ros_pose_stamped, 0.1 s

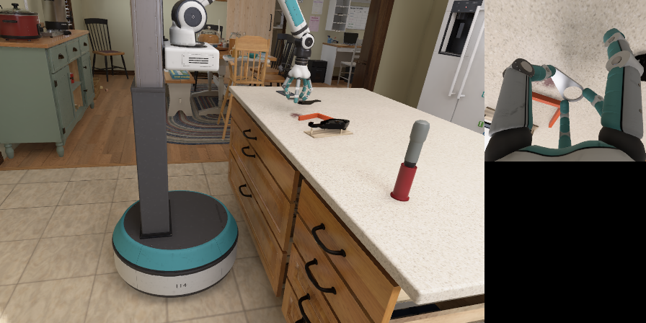R 581 88 841, -1 1 -100, 100 -9 -1, 64, tips 0 -38 146, 89 -29 145, 25 32 146, -25 32 146, -89 -29 145. Base. Camera -51 -1357 1184, 23 88 -41, 97 -23 6
pose: {position: {x: 0.5806, y: 0.0876, z: 0.8407}, orientation: {x: -0.738, y: -0.675, z: 0.000, w: 0.008}}
gripper: {position: 0.0637}
thumb: {thumb_x: 0.0000, thumb_y: -0.0384, thumb_z: 0.1455}
index: {index_x: 0.0892, index_y: -0.0293, index_z: 0.1451}
middle: {middle_x: 0.0246, middle_y: 0.0321, middle_z: 0.1459}
ring: {ring_x: -0.0251, ring_y: 0.0321, ring_z: 0.1461}
little: {little_x: -0.0889, little_y: -0.0287, little_z: 0.1449}
base: {forward: 0.0000, left: 0.0000, turn_left: 0.000}

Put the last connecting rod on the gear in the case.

pose: {position: {x: 0.5886, y: 0.0383, z: 0.8417}, orientation: {x: -0.723, y: -0.691, z: -0.001, w: 0.004}}
gripper: {position: 0.0493}
thumb: {thumb_x: 0.0000, thumb_y: -0.0289, thumb_z: 0.1418}
index: {index_x: 0.0891, index_y: -0.0294, index_z: 0.1451}
middle: {middle_x: 0.0182, middle_y: 0.0248, middle_z: 0.1430}
ring: {ring_x: -0.0181, ring_y: 0.0247, ring_z: 0.1431}
little: {little_x: -0.0898, little_y: -0.0290, little_z: 0.1448}
